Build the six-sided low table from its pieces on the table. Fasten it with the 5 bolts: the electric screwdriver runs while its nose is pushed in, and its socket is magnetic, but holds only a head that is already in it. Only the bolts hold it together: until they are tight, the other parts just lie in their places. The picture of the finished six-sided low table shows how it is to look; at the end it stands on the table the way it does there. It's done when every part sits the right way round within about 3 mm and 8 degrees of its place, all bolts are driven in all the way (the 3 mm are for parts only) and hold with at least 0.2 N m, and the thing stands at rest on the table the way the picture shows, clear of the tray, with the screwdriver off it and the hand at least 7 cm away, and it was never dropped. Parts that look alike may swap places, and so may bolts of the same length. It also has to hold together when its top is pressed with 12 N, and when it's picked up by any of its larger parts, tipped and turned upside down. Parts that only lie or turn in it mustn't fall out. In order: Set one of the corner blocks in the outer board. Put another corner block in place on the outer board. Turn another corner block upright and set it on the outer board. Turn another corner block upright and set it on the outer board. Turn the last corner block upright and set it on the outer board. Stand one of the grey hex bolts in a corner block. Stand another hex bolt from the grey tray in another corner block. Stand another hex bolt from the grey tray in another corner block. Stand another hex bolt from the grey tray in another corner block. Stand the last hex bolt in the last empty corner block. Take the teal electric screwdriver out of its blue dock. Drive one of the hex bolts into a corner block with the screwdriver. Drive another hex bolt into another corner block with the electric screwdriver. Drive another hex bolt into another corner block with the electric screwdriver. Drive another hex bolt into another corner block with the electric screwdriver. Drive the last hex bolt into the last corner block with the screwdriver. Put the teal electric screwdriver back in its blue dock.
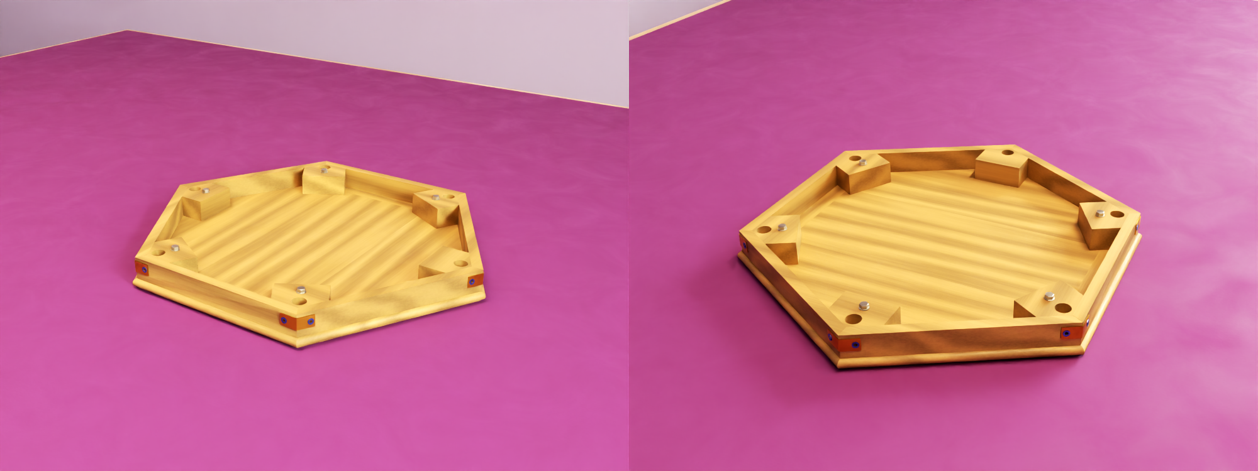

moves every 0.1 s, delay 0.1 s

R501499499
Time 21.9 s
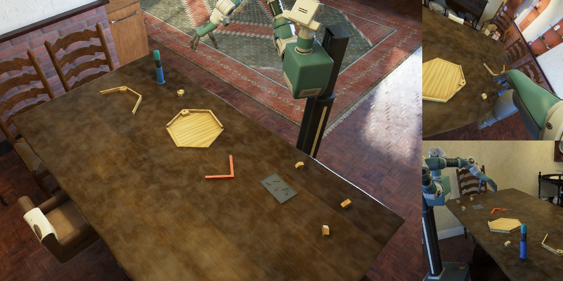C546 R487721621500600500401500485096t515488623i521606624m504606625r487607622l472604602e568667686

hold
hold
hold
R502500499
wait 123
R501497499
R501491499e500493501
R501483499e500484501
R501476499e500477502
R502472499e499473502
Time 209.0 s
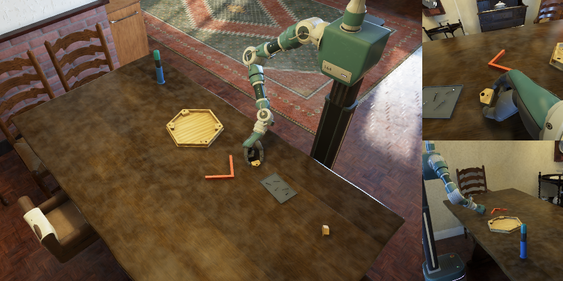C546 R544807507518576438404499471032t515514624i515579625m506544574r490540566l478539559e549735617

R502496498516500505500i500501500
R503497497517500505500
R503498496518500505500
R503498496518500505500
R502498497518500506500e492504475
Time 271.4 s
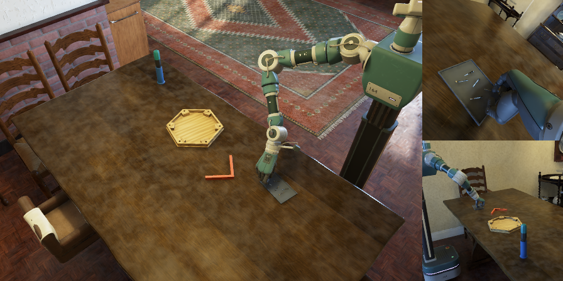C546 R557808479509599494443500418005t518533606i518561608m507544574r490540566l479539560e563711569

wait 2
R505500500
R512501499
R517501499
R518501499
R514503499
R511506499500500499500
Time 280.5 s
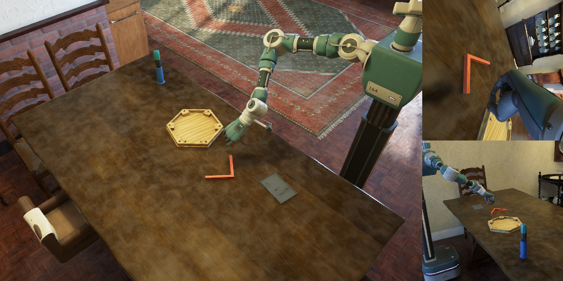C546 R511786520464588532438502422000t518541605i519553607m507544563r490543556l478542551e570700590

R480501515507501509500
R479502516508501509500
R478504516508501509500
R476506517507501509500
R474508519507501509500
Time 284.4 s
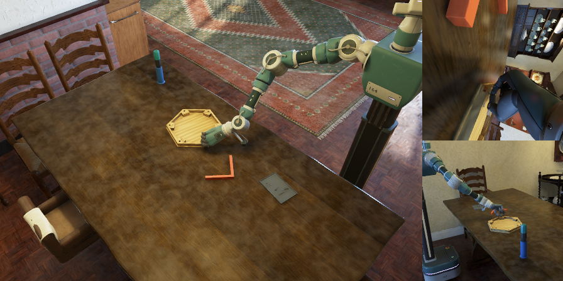C546 R483803540440558556434503425000t518541606i519553607m507544563r490543556l478542551e570717577

Rt500498500i500502500
Rt500495500i499505500m500499502r500499502l500499501
Rt500493500i499506500m500499506l501498503
Rr500498506l501498505
Rt500496501m499500506r500499504l501499503
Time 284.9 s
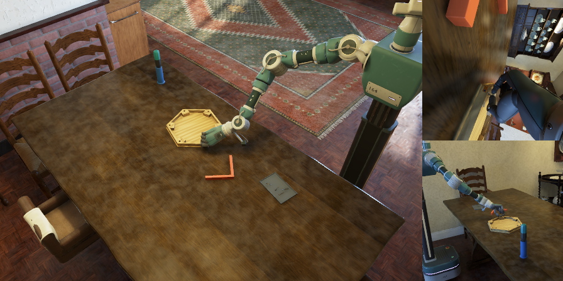C546 R483803540440558556434503425002t518535606i518559607m507543566r490542558l478541553e570717577

Rm499500506
Ri500501500r500500502l500500502
Rm500500502r500500502
Rm500500502r500500502
Rr500500502l500500502
Rr500500502
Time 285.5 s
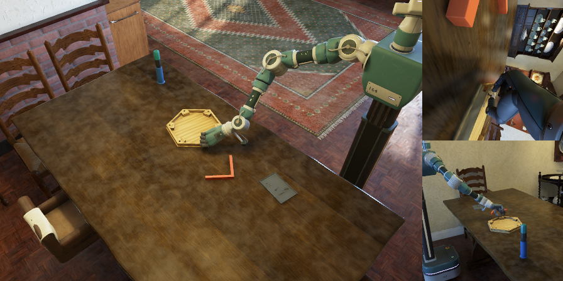C546 R483803540440558556434503425005t518532607i518562608m506543574r490541565l478540558e570717577

Rr500500502
Rm500501500l501499501
R504494498
R507487495
R508479494
R507474495
R505474496
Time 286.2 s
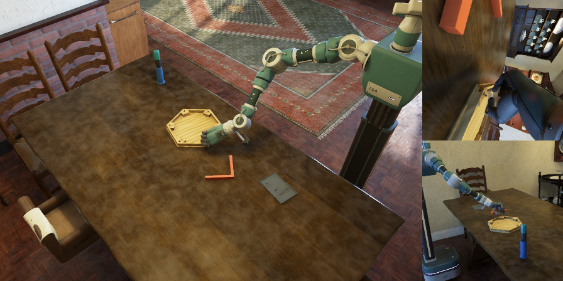C546 R485797538440558556434503425006t518532607i518562608m506544574r490541566l479539559e569713581

R504478497
R503486498
hold
hold
hold
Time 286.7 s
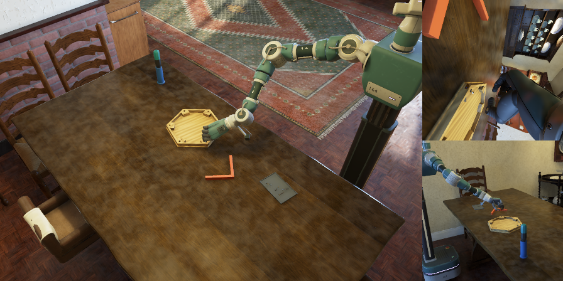C546 R486790537440558556434503425006t518532607i518562608m506544574r490541566l479539559e569710583

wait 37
R503498498499500499500
R509497492497500497500
R517495484495500494500
R526494476492500491500i500499500
R531494471490500489500e498492502
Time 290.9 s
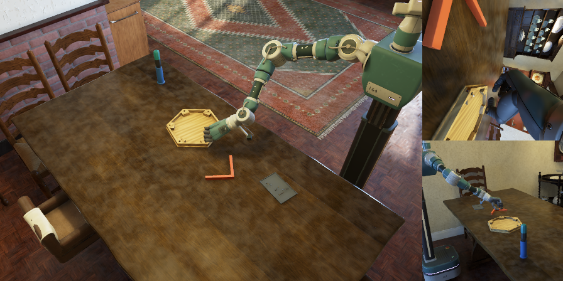C546 R491789533444564552434503425006t518532607i518562608m506544574r490541566l479539559e569708585

R534494468489500489500
R535495468489501488500
R534496469489501487500
R533497469488500487500
R534497467487500487500
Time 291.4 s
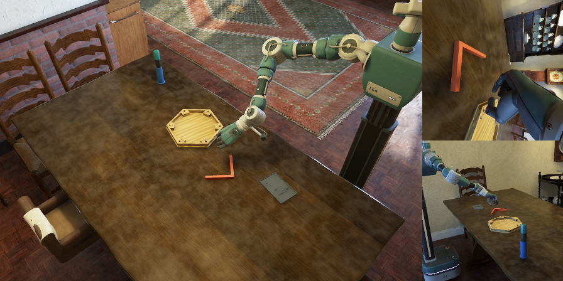C546 R508787515460584537434502425006t518532607i518561608m506544574r490541566l479539559e569706585

R535498466487501486500
R535500467487501486500e497502495
R534503468487500486500
R533507469488500487500
R532513470489501488500
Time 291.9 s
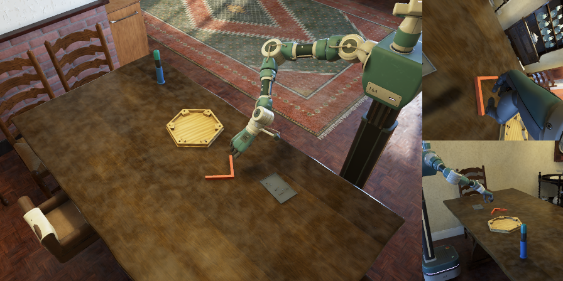C546 R527789497483597516434501425006t518532607i518561608m506544574r490541566l479539559e568709582

R531521471490500489500
R529527472490500490500
R526530475491500491500
R523529478492501492500
R519525483493501493500
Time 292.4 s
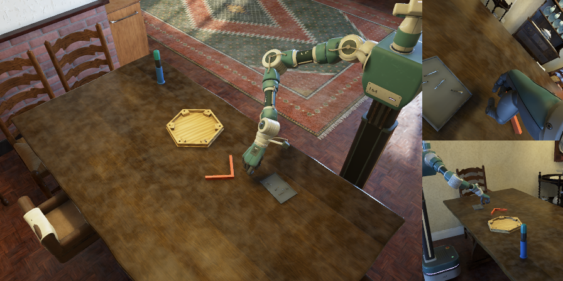C546 R542802482502600499434500425006t518532607i518561608m506544574r490541566l479539559e570720575

R515519488495500495500
R509510493497500497500
hold
hold
hold
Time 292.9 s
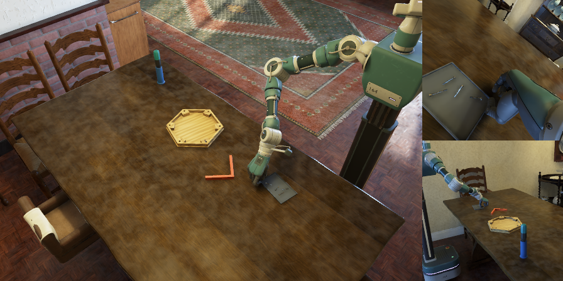C546 R547808477509599492433500426006t518532607i518561608m506544574r490541566l479539559e572724573

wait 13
R502500500
R508500499499500502500
R516500498498501503500
R520500498498501503500
R518501498498501503500e508506503
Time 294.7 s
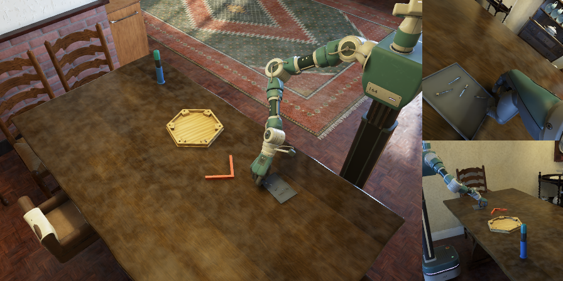C546 R552809476506599490433496426006t518532607i518561608m506544574r490541566l479539559e574727575

R514503498498501502500
R510505498
R506506499499500501500
R503505500
R501503501
